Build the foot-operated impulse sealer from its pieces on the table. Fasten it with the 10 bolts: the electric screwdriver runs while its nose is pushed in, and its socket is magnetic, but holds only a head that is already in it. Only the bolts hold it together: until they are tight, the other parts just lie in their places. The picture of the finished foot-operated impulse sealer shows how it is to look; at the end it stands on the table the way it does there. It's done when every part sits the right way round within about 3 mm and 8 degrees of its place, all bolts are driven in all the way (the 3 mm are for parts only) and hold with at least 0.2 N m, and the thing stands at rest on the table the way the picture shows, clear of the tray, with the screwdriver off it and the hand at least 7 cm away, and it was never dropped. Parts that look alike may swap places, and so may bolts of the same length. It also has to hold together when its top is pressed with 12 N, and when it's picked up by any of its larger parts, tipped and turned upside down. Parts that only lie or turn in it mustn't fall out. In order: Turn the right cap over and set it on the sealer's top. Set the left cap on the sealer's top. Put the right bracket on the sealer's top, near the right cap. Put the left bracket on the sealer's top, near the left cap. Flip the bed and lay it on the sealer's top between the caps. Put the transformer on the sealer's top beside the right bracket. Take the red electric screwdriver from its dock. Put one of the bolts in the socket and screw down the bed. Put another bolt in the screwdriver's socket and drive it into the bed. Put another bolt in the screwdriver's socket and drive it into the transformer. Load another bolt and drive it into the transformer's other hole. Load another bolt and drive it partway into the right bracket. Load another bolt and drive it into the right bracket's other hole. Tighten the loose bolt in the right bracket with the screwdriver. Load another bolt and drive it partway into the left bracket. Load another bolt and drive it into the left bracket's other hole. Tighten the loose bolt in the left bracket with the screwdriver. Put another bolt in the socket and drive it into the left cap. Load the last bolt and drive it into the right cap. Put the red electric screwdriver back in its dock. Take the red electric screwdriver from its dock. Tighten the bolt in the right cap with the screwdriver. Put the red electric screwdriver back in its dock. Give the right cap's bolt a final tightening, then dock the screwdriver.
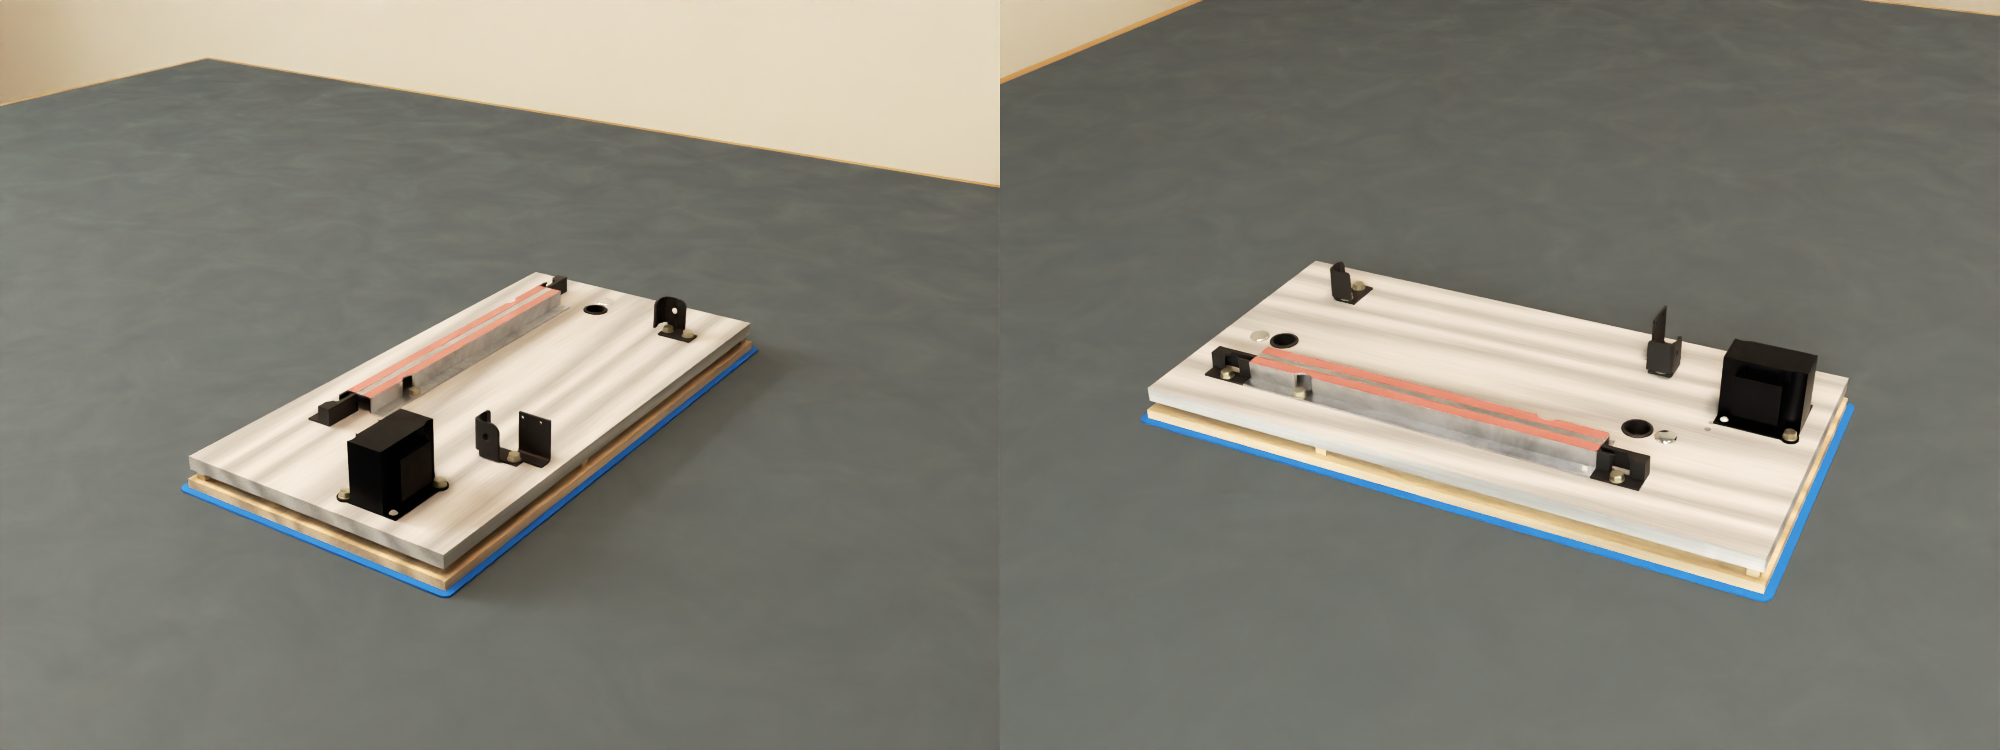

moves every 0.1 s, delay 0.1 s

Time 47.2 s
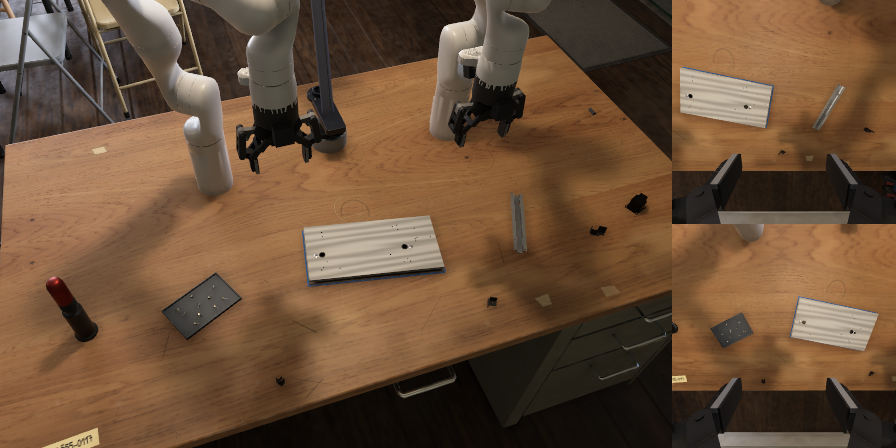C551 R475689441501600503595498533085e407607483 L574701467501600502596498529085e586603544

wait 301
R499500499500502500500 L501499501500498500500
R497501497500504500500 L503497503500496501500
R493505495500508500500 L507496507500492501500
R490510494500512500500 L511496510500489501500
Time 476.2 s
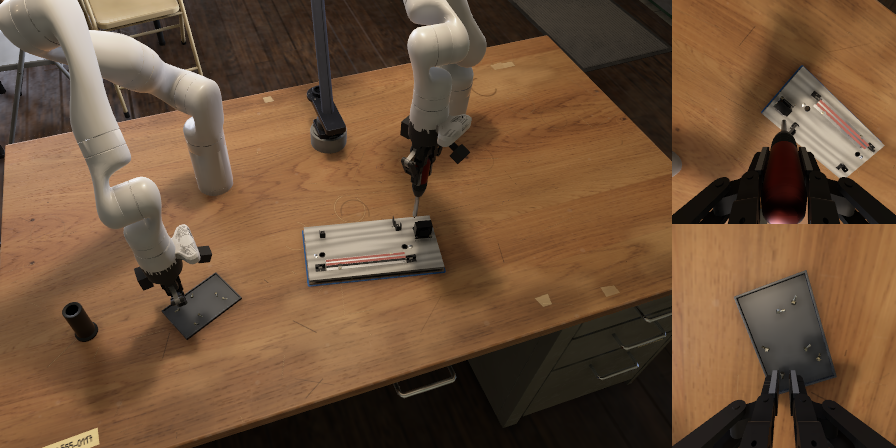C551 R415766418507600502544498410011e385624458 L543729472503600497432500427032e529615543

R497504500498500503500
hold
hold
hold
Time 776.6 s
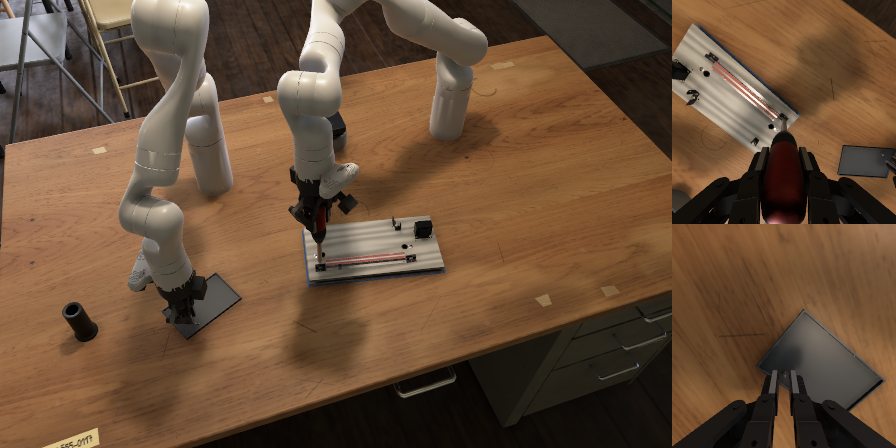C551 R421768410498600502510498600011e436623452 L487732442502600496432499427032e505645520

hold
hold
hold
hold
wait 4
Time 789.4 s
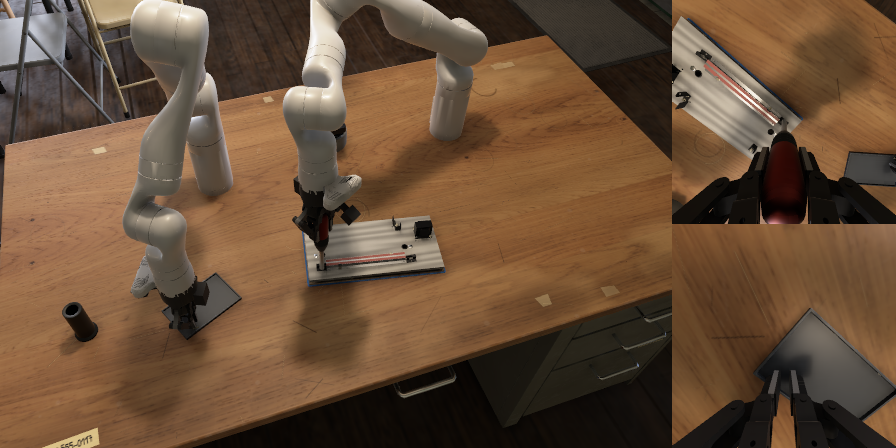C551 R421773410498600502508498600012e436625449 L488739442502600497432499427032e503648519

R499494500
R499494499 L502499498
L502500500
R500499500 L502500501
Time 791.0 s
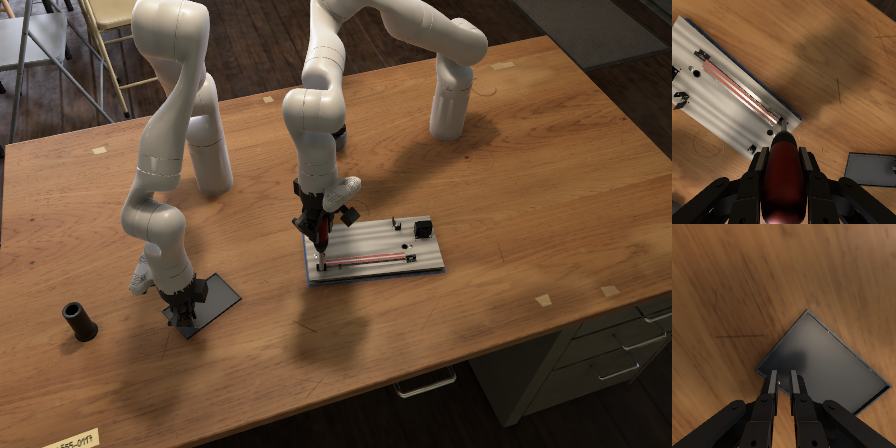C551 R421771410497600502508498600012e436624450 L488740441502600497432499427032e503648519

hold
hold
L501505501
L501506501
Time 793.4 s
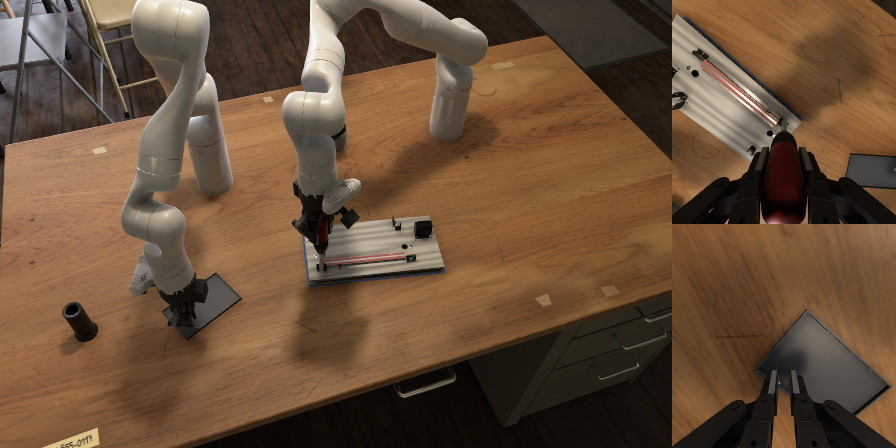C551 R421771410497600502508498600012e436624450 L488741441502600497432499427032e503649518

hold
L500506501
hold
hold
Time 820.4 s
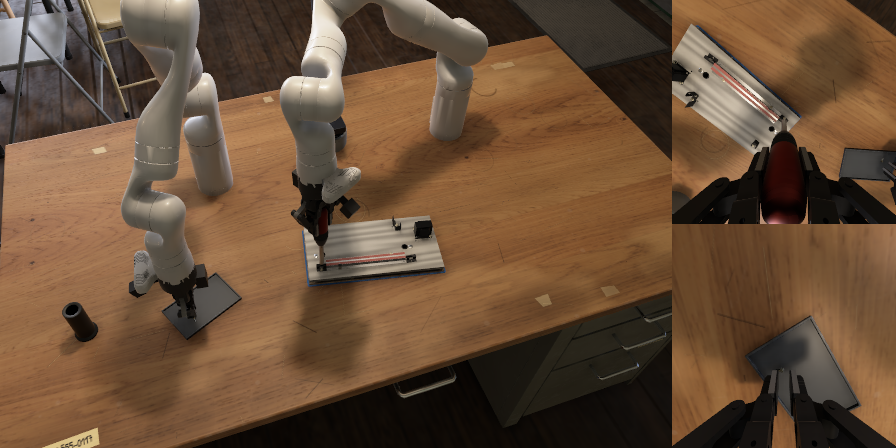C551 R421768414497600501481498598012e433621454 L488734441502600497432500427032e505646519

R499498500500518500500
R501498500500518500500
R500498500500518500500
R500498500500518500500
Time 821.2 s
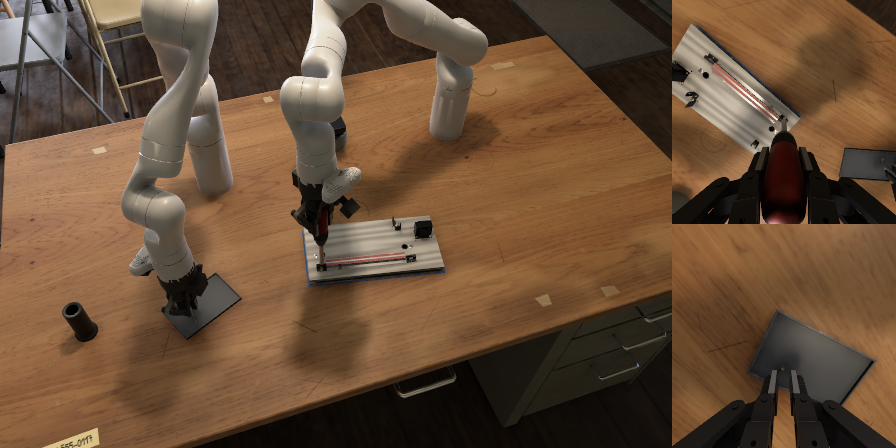C551 R422767414498600502535499594012e439621455 L488734441502600497432500427032e505646519

R500500501501518500500
R501501501501518500500
R501502500500518500500
R500502500500518500500
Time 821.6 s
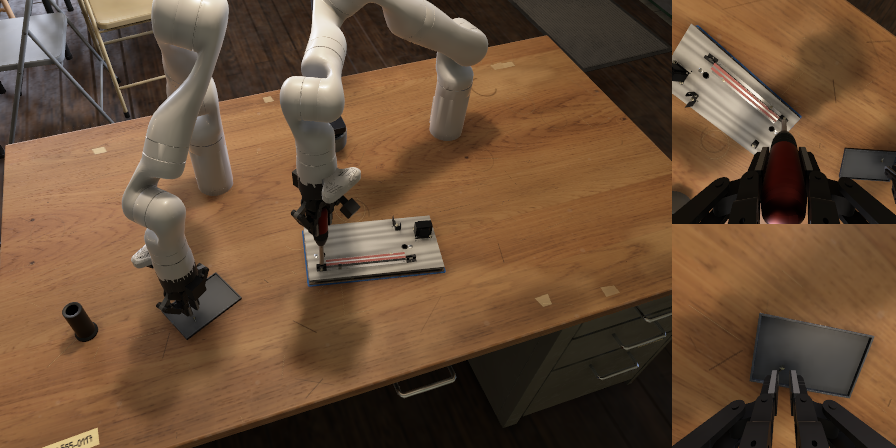C551 R422767414499600503558498581012e443622455 L488734441502600497432500427032e505646519

R500502500500518500500
R500502500500517500500
R499502500500517500500
R501501500500518500500
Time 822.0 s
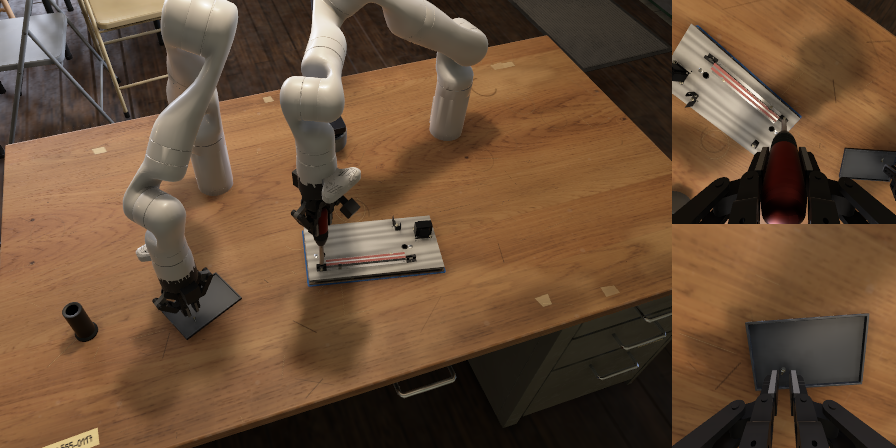C551 R422768414500600503578498563012e447624454 L488734441502600497432500427032e505646519

R501501500500517500500
R500501500500515500500
R499501501500512500500
R499501501500508500500
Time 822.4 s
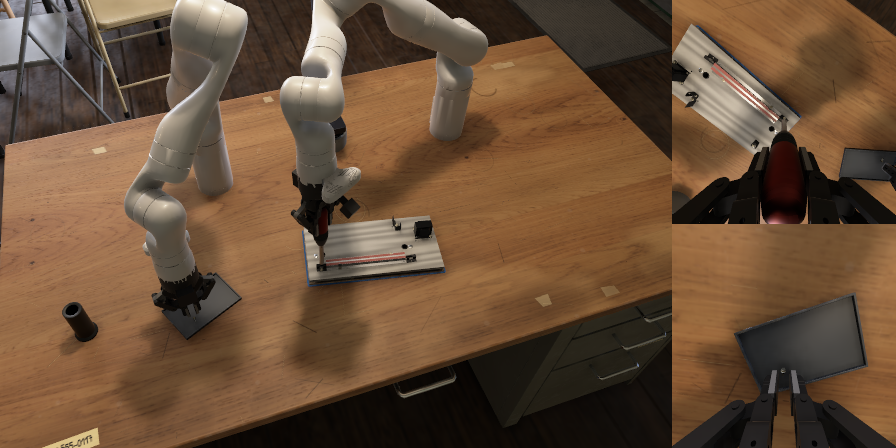C551 R423768414501600503591498542012e450626453 L488734441502600497432500427032e505646519

R500501500500505500500
hold
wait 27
R500502500500499500500
R500504500500498500500
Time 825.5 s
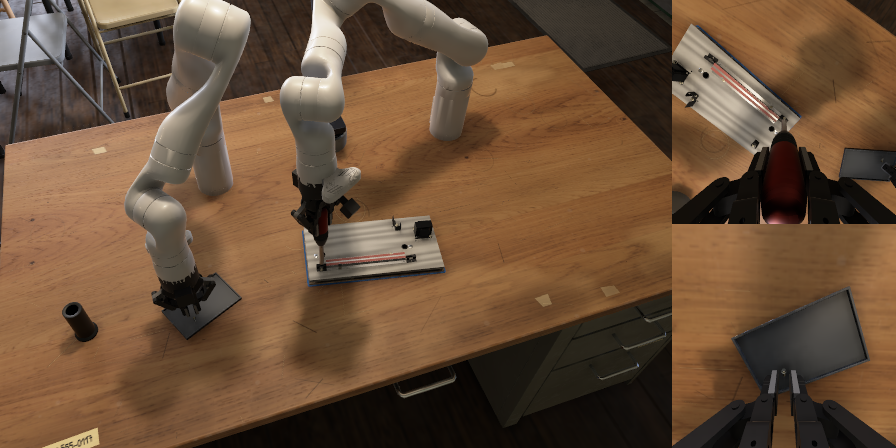C551 R423768414501600503593498537012e451626453 L488734441502600497432500427032e505646519

R500507501500497500500
R500508501500496500500
R500509500500497500500
R500508500500498500500
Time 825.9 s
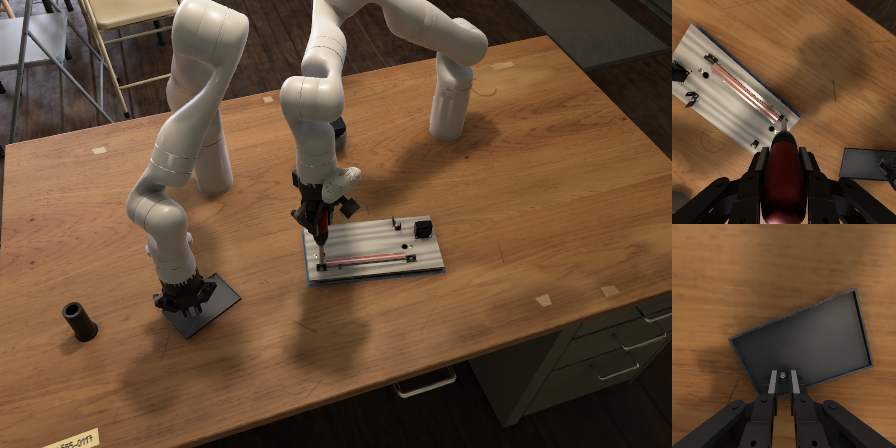C551 R423771414501600503591498541012e450627451 L488734441502600497432499427032e505646519

R501506500
R500504500
hold
hold
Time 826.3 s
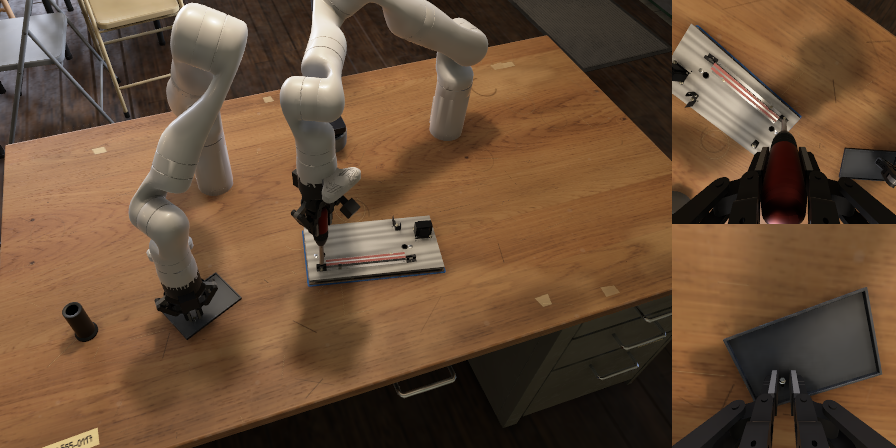C551 R423774414501600503591498542012e450629449 L488734441502600497432499427032e505646519

hold
R500499499500500500488
hold
hold
hold
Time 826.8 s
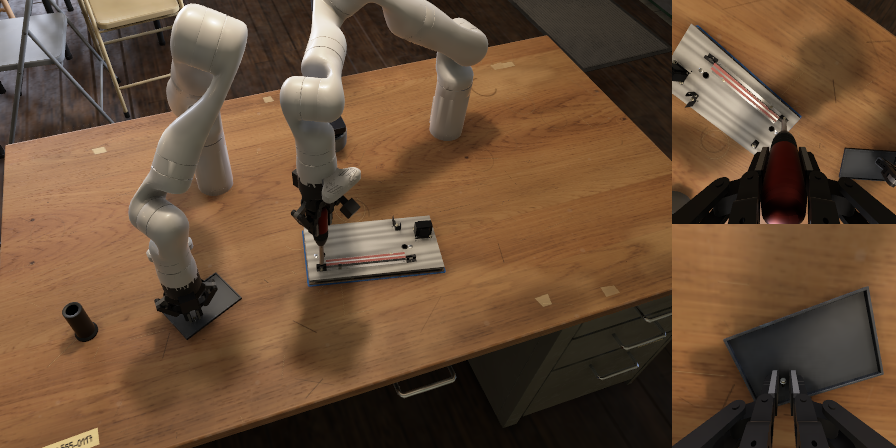C551 R423774414501600503591498542006e450629449 L488734441502600497432500427032e505646519

hold
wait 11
R500500501
hold
R499499502e495497501
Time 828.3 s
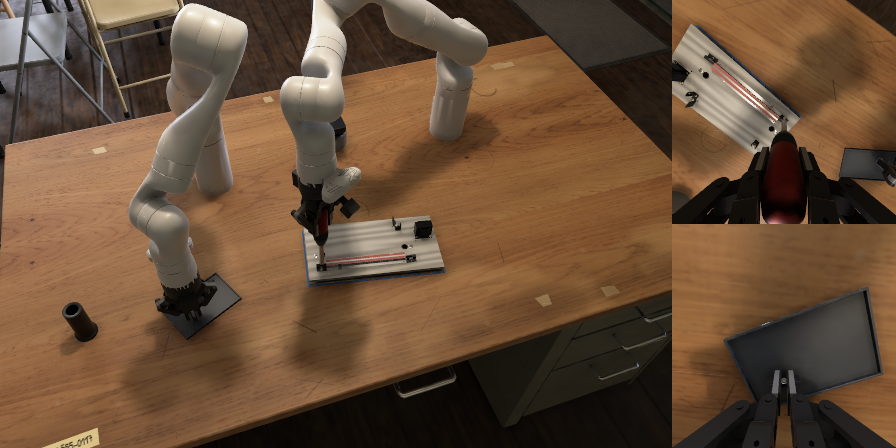C551 R423774414501600503591498542006e450629449 L488734441502600497432500427032e505646519

hold
R499500502
R500501502
R499501501
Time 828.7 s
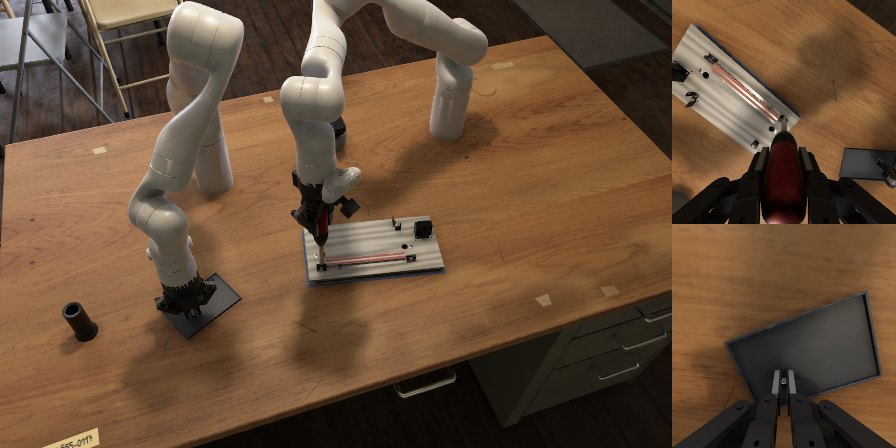C551 R422774415501600503591498542006e449628450 L488734441502600497432499427032e505646519

hold
R499501500500500500514
R500501500500500500505
hold
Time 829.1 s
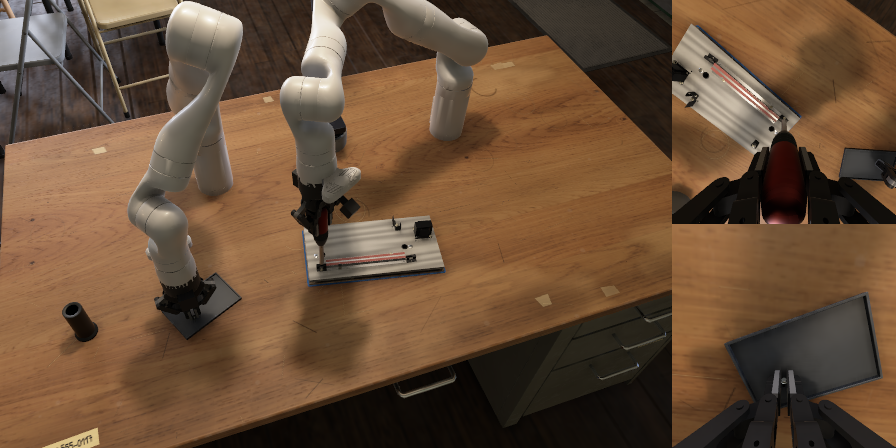C551 R422774415501600503591498542007e448628450 L488734441502600497432499427032e505646519

hold
R500500500
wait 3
R500499500
R500497500
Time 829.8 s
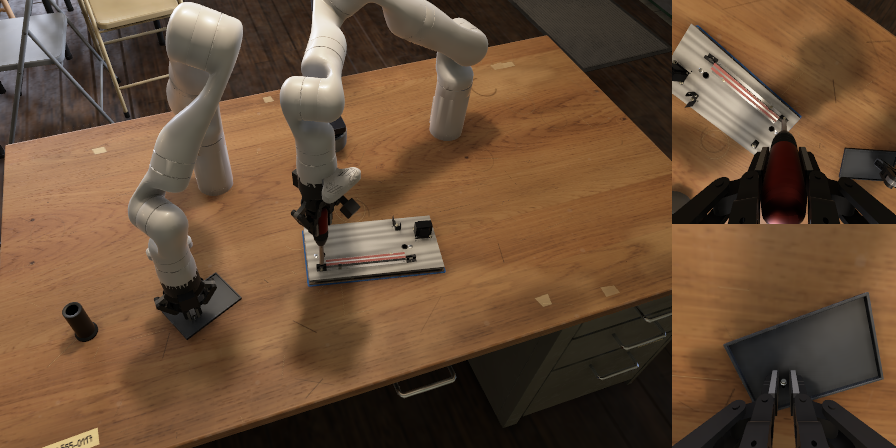C551 R422774415501600503591498542011e448628449 L488734441502600497432500427032e505646519

R501495498
R502494496
R503494494500500500503
R504494493
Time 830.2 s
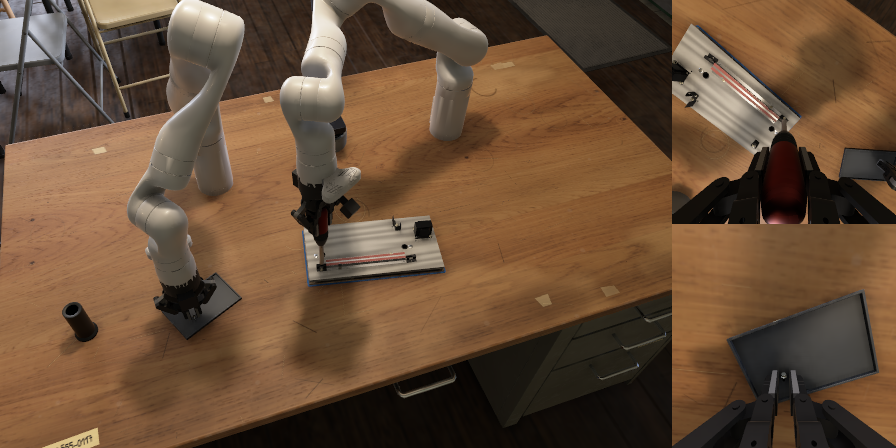C551 R423772414501600503591498542011e449627451 L488734441502600497432500427032e505646519

R504495493500500500496
R503498494
R501500497
hold
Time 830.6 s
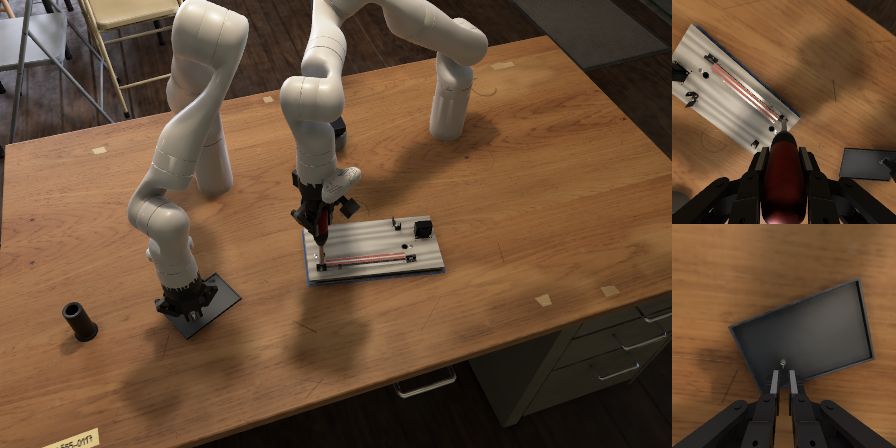C551 R424770411501600503591498542008e450627451 L488734441502600497432500427032e505646519

R500500499
hold
hold
hold
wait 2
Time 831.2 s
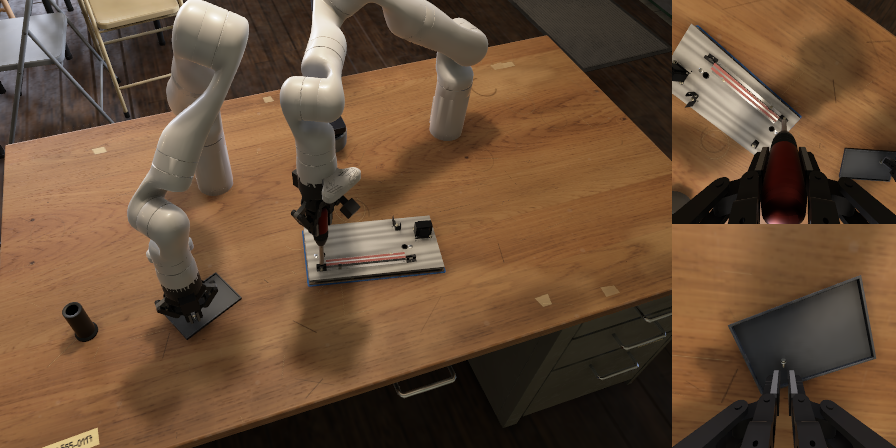C551 R424771411501600503591498542008e451628451 L488734441502600497432500427032e505646519

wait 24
R500501500
R500502500500501500500
R500505501
R500506500500501500500
R499507500500501500500
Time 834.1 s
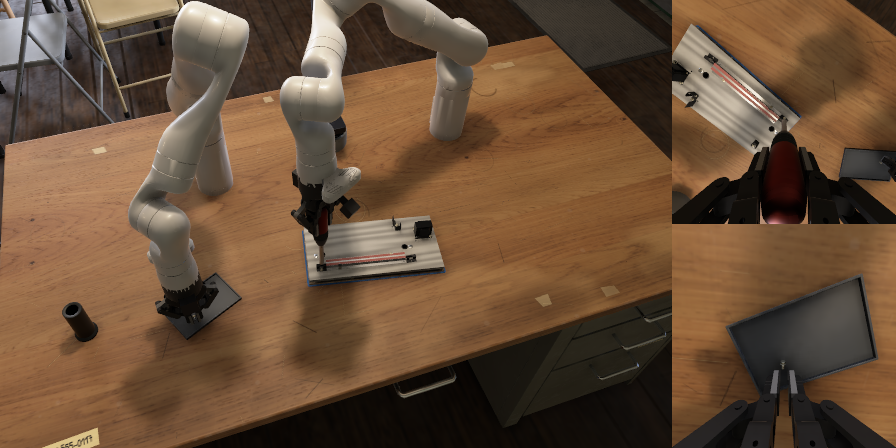C551 R424772411501600503591498541008e451628450 L488734441502600497432499427032e505646519

R499506500
R499505501
R500503500
hold
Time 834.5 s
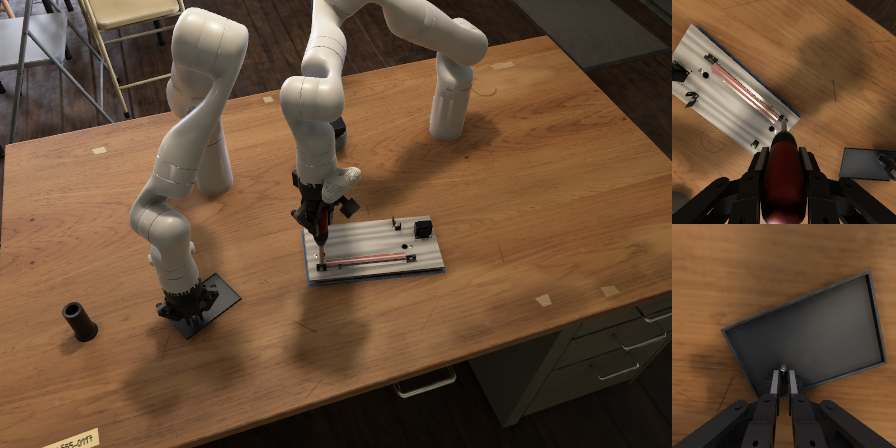C551 R424774411501600503591498541008e450630448 L488734441502600497432499427032e505646519

R500501500500500500495
hold
R501501500500500500492
hold
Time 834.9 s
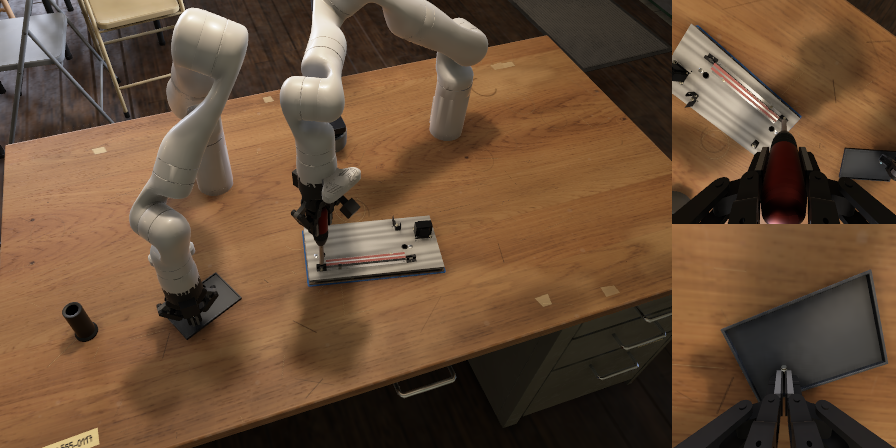C551 R424774411501600503591498541002e450630448 L488734441502600497432499427032e505646519

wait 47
R500500500 L501497500
R500499500 L502492500500501500500e500499502
R500496500500499500500 L504483501500503500500
R500491500500496499500 L506476503500505500500
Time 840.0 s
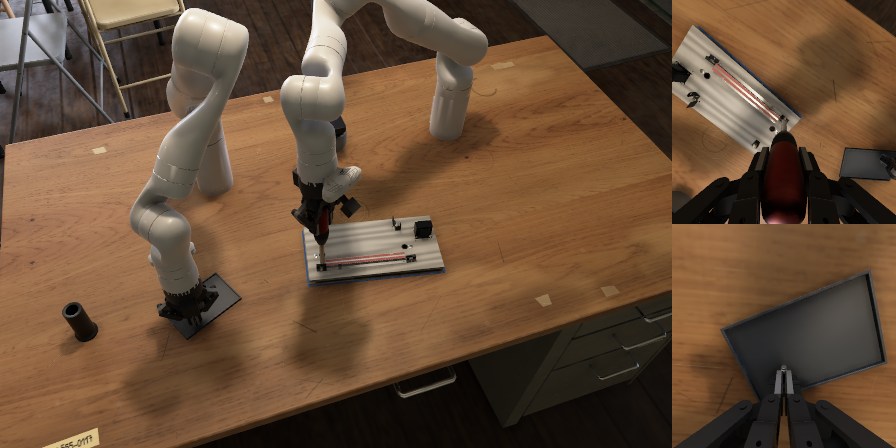C551 R424774411501600503591498541002e450630448 L488733441502600497432499427032e505646519

R502488500501493498500 L512470504500507500500
R503488501502489497500 L518468506500508500500
R505488502502486497500 L524470509500508500500
R506489502502484496500 L527475512500508500500
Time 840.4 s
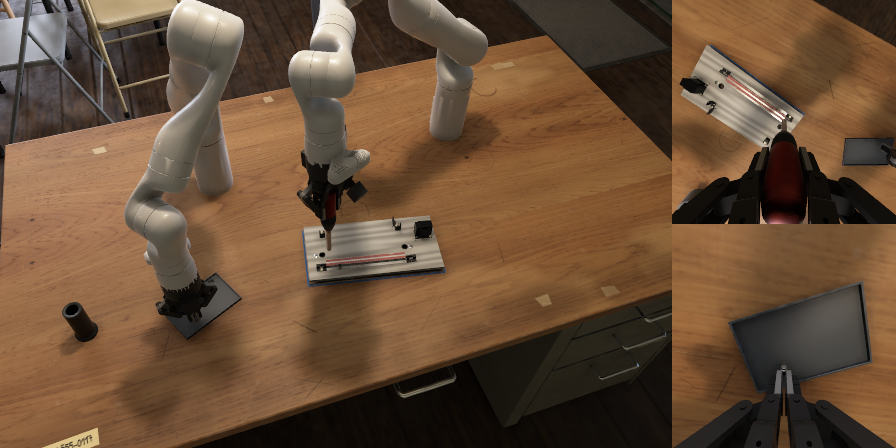C551 R425770412503600504587495550002e448627451 L493721443502600497425499434032e510639521

R507490503502482495500 L527483513500507500500e512481515
R508491503501482495500 L525491512500506500500
R510493504501482495500 L521499510501505500500
R510495505501482495500 L517502507500504499500
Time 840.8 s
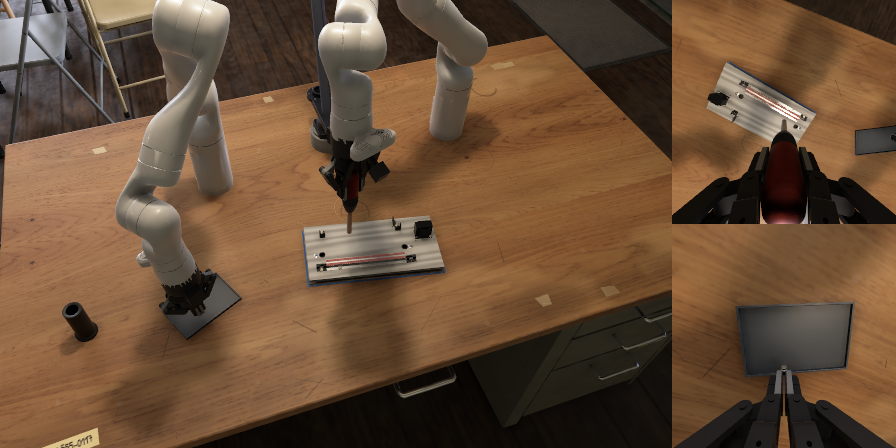C551 R427765413508599508571489570002e443624453 L505714448501600496418499443032e515630527

R510494504501483494500 L512503506500503499500
R511493504501483494500 L507502505
R511495505500482494500 L505500502500501500500
R510496505500482494500
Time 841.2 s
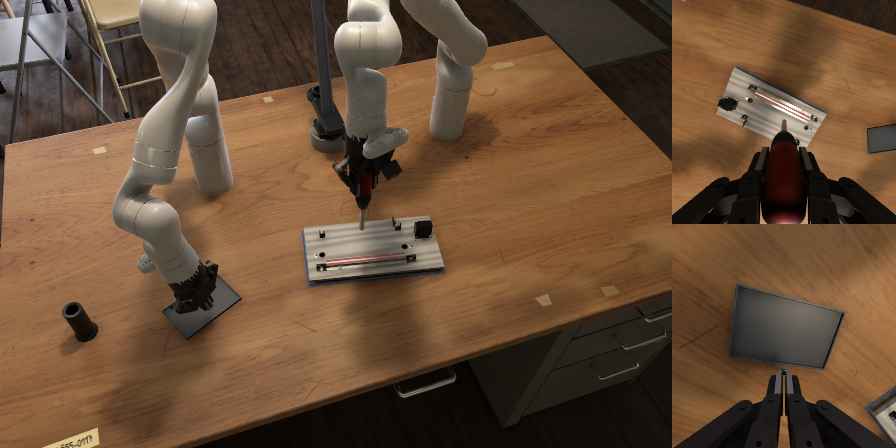C551 R432763415513598512549483586002e439622453 L510715451501600497416499446032e518627530

R511497505500483494500
R511496504499483494500
R512496505499483493500
R511496504499483493500
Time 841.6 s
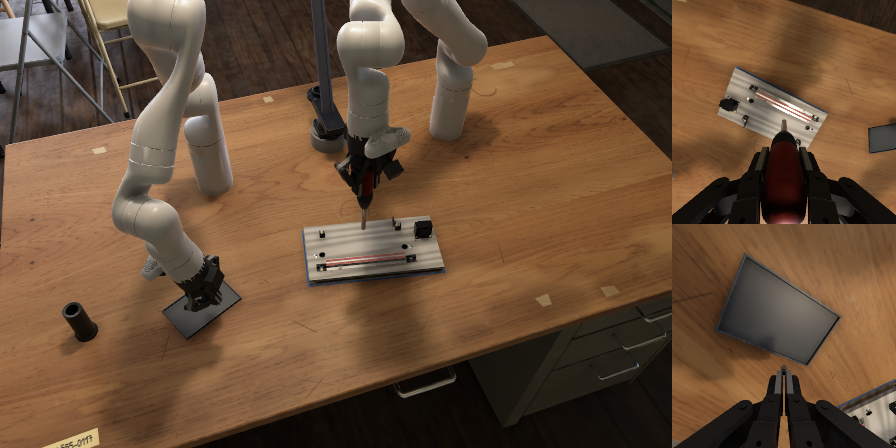C551 R436761417518597515523481595002e434622453 L511715451501600497415499447032e518627530

R511497505498483493500
R511498505498483493500
R512498505498483493500
R512497505498483493500
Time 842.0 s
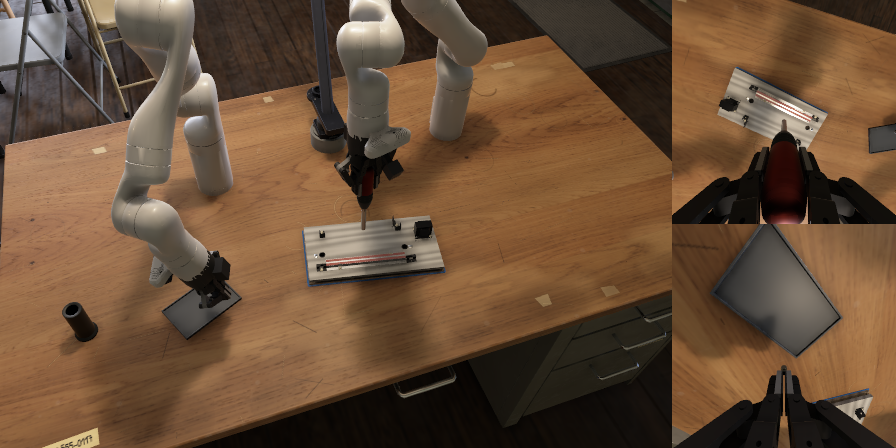C551 R441760419523596518496482598002e430621453 L511715451501600497415499447032e518627530

R512497506498483492500
R512498505497483492500
R512499505497484492500
R512498505497484492500
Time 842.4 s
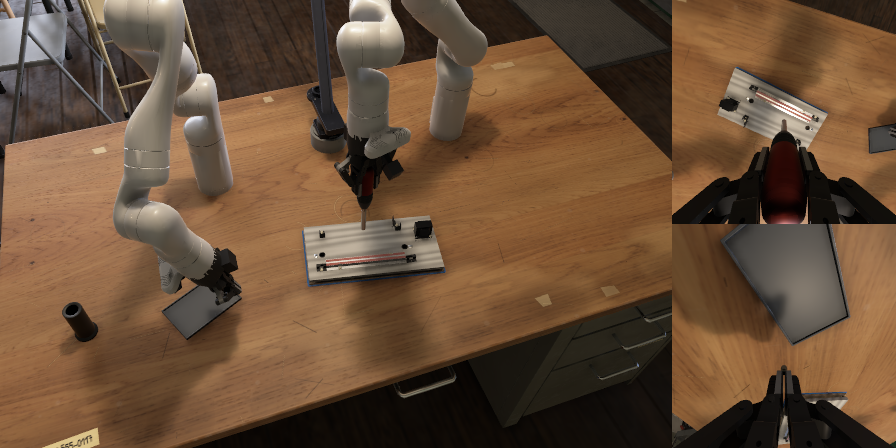C551 R446759421528593521469488594002e426622452 L511715451501600497415499447032e518627530

R512498505497484491500
R512498505496484491500
R512499505496484491500
R512498504496484491500
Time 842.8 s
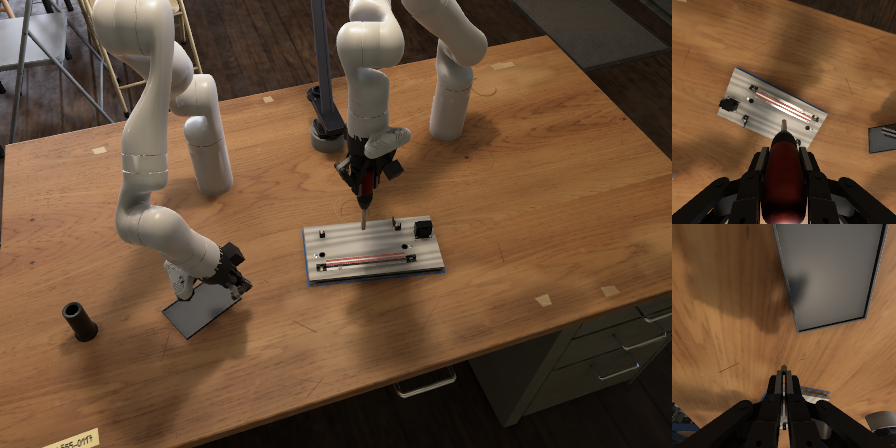C551 R451758423534591524446498584002e422623451 L511715451501600497415499447032e518627530

R512498505496484491500
R512498505495485491500
R512499505495485491500
R512499505495485491500
